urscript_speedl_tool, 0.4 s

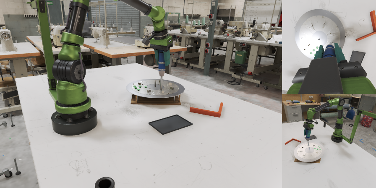R 109 203 981, 17 96 21, 77 0 -64, 37. Camera 401, 0 35 94, 100 -1 0

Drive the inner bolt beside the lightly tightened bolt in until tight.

speedl(in_tool([0.000, 0.000, 0.000, 0.00, 0.00, 0.00]), a=5)
rq_move(254)
